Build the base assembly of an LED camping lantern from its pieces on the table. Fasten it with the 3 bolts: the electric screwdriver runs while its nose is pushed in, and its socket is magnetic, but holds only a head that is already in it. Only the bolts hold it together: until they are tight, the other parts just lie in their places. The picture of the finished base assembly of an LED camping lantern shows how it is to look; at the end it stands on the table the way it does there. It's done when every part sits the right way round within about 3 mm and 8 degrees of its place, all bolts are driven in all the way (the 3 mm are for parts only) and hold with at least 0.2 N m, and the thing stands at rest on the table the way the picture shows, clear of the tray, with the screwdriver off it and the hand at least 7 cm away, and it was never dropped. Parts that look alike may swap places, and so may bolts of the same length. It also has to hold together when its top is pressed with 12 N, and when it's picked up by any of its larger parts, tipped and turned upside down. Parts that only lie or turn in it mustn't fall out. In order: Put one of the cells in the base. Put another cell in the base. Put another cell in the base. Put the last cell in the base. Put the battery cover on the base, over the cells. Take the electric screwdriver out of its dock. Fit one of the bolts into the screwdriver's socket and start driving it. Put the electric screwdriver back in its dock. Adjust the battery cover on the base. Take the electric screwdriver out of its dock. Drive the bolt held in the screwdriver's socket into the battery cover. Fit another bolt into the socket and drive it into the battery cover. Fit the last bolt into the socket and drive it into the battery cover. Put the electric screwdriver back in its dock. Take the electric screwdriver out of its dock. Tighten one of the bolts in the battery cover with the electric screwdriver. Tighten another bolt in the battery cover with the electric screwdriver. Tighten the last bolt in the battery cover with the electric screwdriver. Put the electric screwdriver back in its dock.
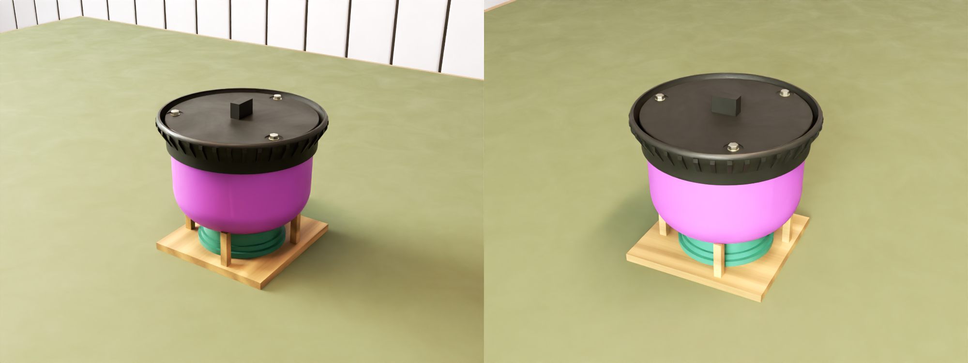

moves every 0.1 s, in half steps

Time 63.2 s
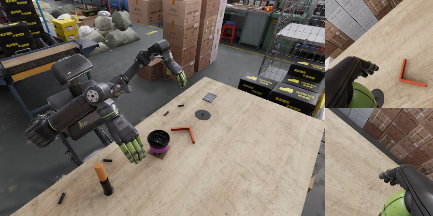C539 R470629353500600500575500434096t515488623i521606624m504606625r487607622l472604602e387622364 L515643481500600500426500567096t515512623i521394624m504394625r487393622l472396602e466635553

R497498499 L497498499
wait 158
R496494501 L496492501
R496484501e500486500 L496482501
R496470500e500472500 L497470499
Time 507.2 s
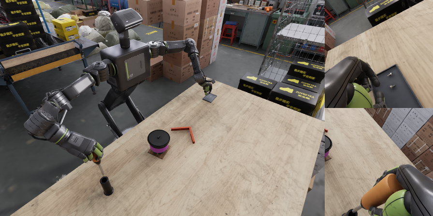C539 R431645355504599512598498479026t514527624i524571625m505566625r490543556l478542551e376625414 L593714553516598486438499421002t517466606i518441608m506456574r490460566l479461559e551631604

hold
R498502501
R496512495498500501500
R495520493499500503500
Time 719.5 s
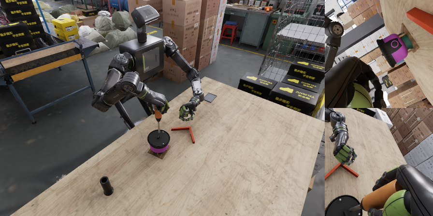C539 R493642417503600503599496514028t515524624i524567625m506567625r490543556l479541551e419642438 L535685444504514401600503505000t517461606i519449608m506455564r490458558l478458552e559676567

hold
hold
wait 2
Rt503521494
hold
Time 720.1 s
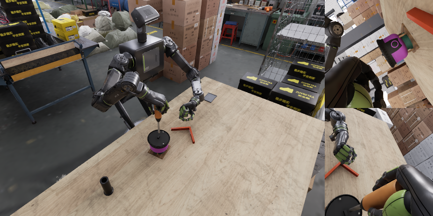C539 R493642417503600503599497514028t515524624i524567625m506567625r490543556l479541551e419642438 L535685444504514401600503505000t517461606i519449608m506455564r490458558l478458552e559676567

hold
hold
hold
hold
hold
hold
Rt502521494
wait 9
L505496513503500501500
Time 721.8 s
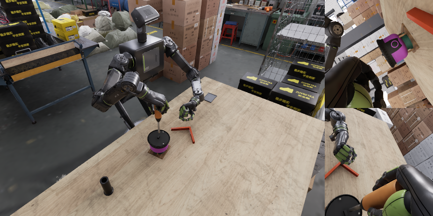C539 R493642417503600503599497514028t515524624i524567625m506567625r490543556l479541551e419642438 L535685444504514401600503505000t517461606i519449608m506455564r490458558l478458552e559676567

L514494531511498500500
L528494551520496501500
Rt501521494 L539494571529496502500
L545498579533496503500
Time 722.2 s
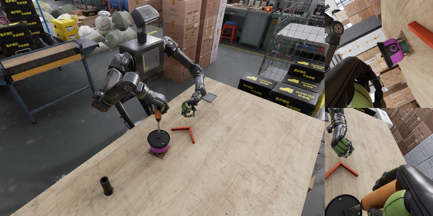C539 R493642417503600503599497514028t515524624i524567625m506567625r490543556l479541551e419642438 L540685452506525403600503507000t517461606i519449608m506455564r490458558l478458552e568668575

L545504581536496504500
Rt502521494 L545510581536496504500
L545514579536496504500
L545516581537496503500
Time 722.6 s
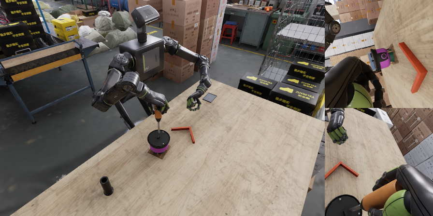C539 R493642417503600503599497514028t514524624i524567625m506567625r490543556l479541551e418642438 L550688469508549413599502511000t517461606i519449608m506455564r490458558l478458552e577656587

L549518584538496505500
L551520584536494506500
L551522584536494506500
L548524582536496506500
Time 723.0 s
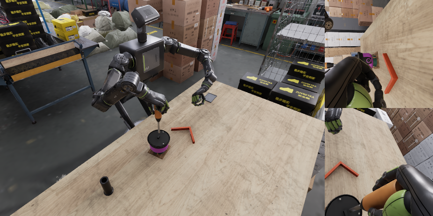C539 R493642417503600503599497514028t514524624i524567625m506567625r490543556l479541551e418642438 L560693488510571431599502516000t517461606i519449608m506455564r490458558l478458552e581647597

L547526581536496506500
L546526577536494506500
Rt503521494 L546524577537494507500
L548524578537496507500
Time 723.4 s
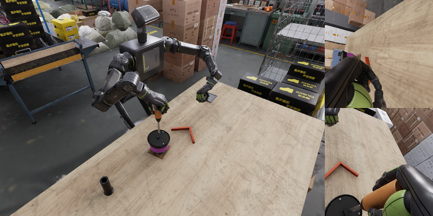C539 R493642417503600503599497514028t514524624i524567625m506567625r490543556l479541551e418642438 L572700508508589456598502521000t517461606i519449608m506455564r490458558l478458552e582643603

L545526575537496507500
L543528576537494507500
L544526577535494508500
L544526577535496508500
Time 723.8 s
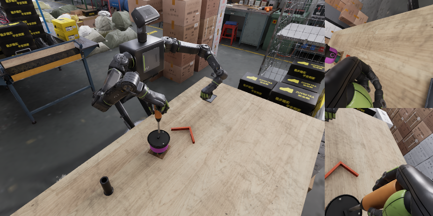C539 R493642417503600503599497514028t515524624i524567625m506567625r490543556l479541551e418642438 L581706523504598479597502524000t517461606i519449608m506455564r490458558l478458552e582642605

L543528576535496508500
L543528574535496508500
L544526571535496508500
L539522564531496508500
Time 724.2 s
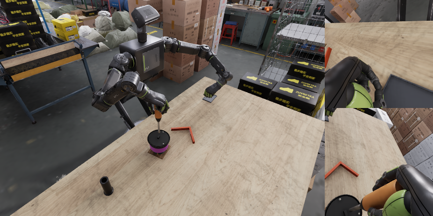C539 R493642417503600503599497514028t515524624i524567625m506567625r490543556l479541551e418642438 L592713542496600508596501528000t517461606i519449608m506455564r490458558l478458552e582642602

L530518551524496506500
L519512533516498503500
L507504514
hold
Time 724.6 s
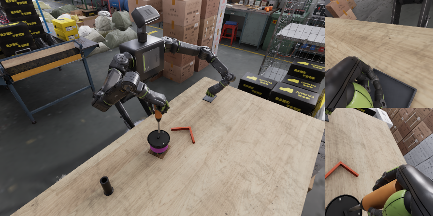C539 R493642417503600503599497514028t515524624i524567625m506567625r490543556l479541551e418642438 L596716550493598520595501530000t517461606i519449608m506455564r490458558l478458552e582643599

hold
L499498503
hold
L499502503
Rt502521494 L495510504
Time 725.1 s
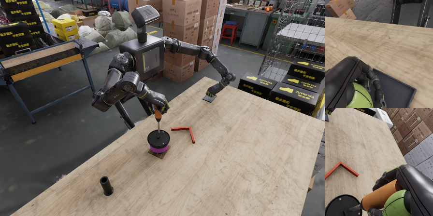C539 R493642417503600503599497514028t515524624i524567625m506567625r490543556l479541551e418642438 L596716550493598520595500530000t517461606i519449608m506455564r490458558l478458552e582643599

L494514507
L496514506
L498508505
L497504503
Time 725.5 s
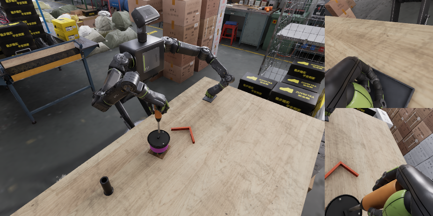C539 R493642417503600503599497514028t515524624i524567625m506567625r490543556l479541551e418642438 L595719551493598520595500530000t517461606i519449608m506455564r490458558l478458552e581645599

hold
hold
hold
Lt501498500
Lt500499500i500501499
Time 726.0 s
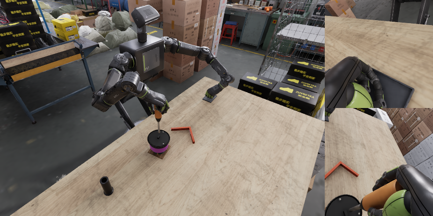C539 R493642417503600503599497514028t515524624i524567625m506567625r490543556l479541551e418642438 L595719551493598520595500530000t518461606i519449608m506455564r490458558l478458552e581645599

Lt500501500i500499500
Lt500503500i500497500
Lt500506500i500495500
Lt500504500i499493500m500501503r500501503l500502502
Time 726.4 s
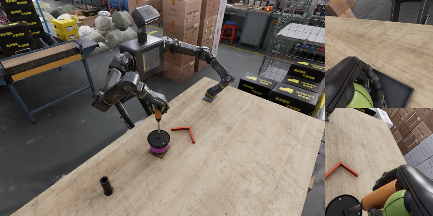C539 R493642417503600503599497514028t515524624i524567625m506567625r490543556l479541551e418642438 L595719551493598520595500530000t518463606i519446608m506455564r490458558l478458552e581645599

Lm500501507r500501504l500501503
Lm500501507l501503504
Lm500500505l501501505
Lr500500502
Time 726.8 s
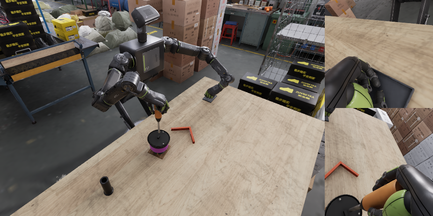C539 R493642417503600503599497514028t515524624i524567625m506567625r490543556l479541551e418642438 L595719551493598520595500530002t518466606i518440608m506457572r490459562l479461556e581645599

Lm500500502
Lm500500502r500500502l500500502
Lr500500502
Lr500500502
hold
Lr500501501
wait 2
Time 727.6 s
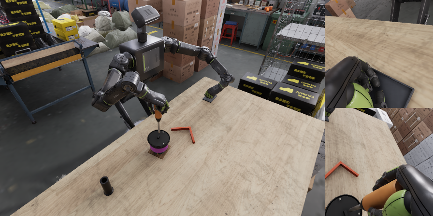C539 R493642417503600503599497514028t515524624i524567625m506567625r490543556l479541551e418642438 L595719551493598520595500530002t518466606i518440608m506457574r490460566l479461560e581645599

L500496500
L503488490
L506482481
L507480478
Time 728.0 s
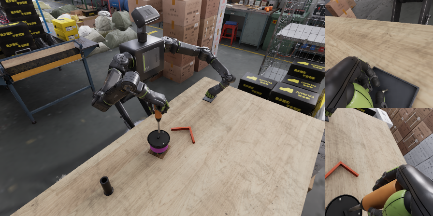C539 R493642417503600503599497514028t515524624i524567625m506567625r490543556l479541551e418642438 L596717548493598520595501530002t518466606i518440608m506457574r490460566l479461560e582644597

L506482481
L502488489
L499494498
hold
hold
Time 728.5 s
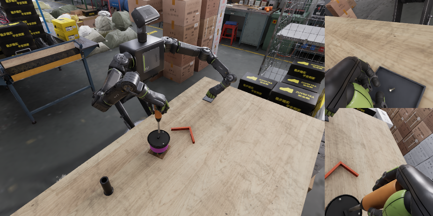C539 R493642417503600503599497514028t515524624i524567625m506567625r490543556l479541551e418642438 L597715546493598520595500530002t518466606i518440608m506457574r490460566l479461560e582644594

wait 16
Rt501522494
hold
hold
Rt502521494
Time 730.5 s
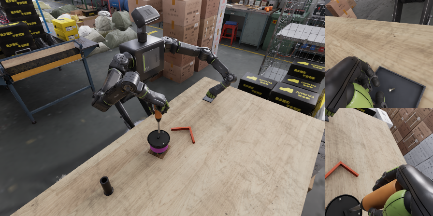C539 R493642417503600503599497514028t514524624i524567625m506567625r490543556l479541551e418642438 L597715546493598520595500530002t518466606i518440608m506457574r490460566l479461560e582644594

hold
hold
hold
Rt503521494
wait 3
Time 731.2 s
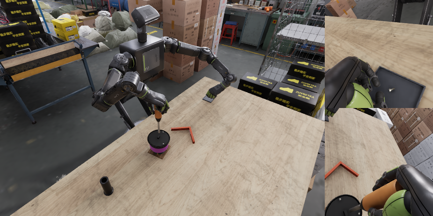C539 R493642417503600503599497514028t514524624i524567625m506567625r490543556l479541551e418642438 L597715546493598520595500530002t518466606i518440608m506457574r490460566l479461560e582644594

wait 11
Rm500490496 L501498502500498500500
L501494504497490499500
L501488508497478497500
L503482514495470498500
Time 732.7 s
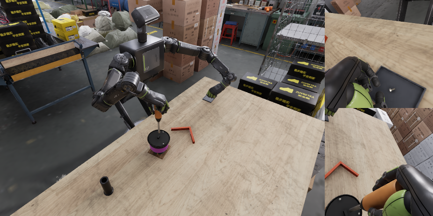C539 R493642417503600503599497514028t514524624i524567625m506567625r490543556l479541551e418642438 L597714546493598518593500538002t518466606i518440608m506457574r490460566l479461560e582643598

Rt503522494 L505480513495466498500
L505480513495464498500
L505482513495464498500e496482551
L504482516495466498500
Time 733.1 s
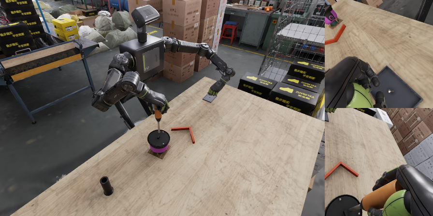C539 R493642417503600503599497514028t515524624i524567625m506567625r490543556l479541551e418642438 L598711548491599513580500561002t518466606i518440608m506457574r490460566l479461560e581640609

L506480515494464496500
L505480513494464496500
L503480514496464495500
L504480516496464495500
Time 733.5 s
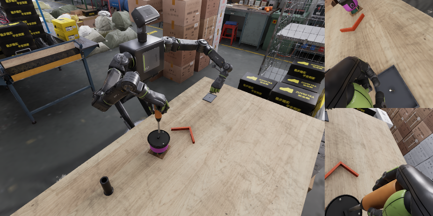C539 R493642417503600503599497514028t515524624i524567625m506567625r490543556l479541551e418642438 L600707551491599507561500580002t518466606i518440608m506457574r490460566l479461560e579637621

L504478516496464495500
L503480514496464495500
L503480514496466495500
L504482516498464494500
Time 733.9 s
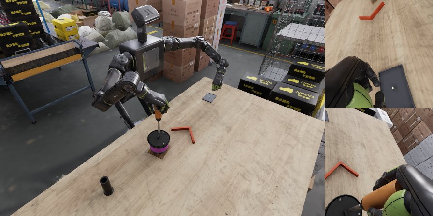C539 R493642417503600503599497514028t515524624i524567625m506567625r490543556l479541551e418642438 L601703554494600502537500593002t518466606i518440608m506457574r490460566l479461560e575633632

L506484515498464494500
L506486517498464494500
L507488519500464494500
L504494516500468494500
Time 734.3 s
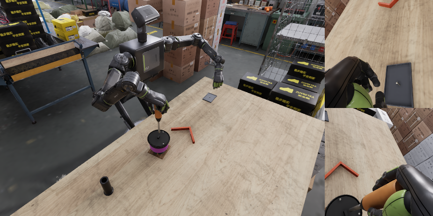C539 R493642417503600503599497514028t515524624i524567625m506567625r490543556l479541551e418642438 L603700557498600501510500599002t518466606i518440608m506457574r490460566l479461560e570630641

L504500511499472496500
L503502507499482498500
hold
L499500503
